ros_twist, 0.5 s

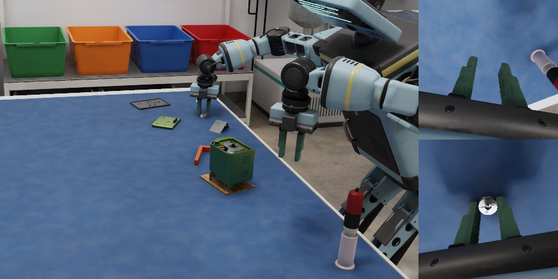R 412 -646 15, 0 -1 -100, -87 49 -1, 24. L 497 299 241, 0 -1 -100, -72 70 -1, 31. Base. Camera 1134 1500 807, -31 -88 -37, -95 31 5

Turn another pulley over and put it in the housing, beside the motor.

right_twist: {linear: {x: 0.008, y: 0.039, z: 0.066}, angular: {x: 0.09, y: -0.05, z: 0.10}}
right_gripper: {position: 0.000}
left_twist: {linear: {x: 0.016, y: -0.064, z: 0.004}, angular: {x: -0.36, y: 0.18, z: 0.09}}
left_gripper: {position: 0.031}
cmd_vel: {linear: {x: 0.000, y: 0.000}, angular: {z: 0.000}}
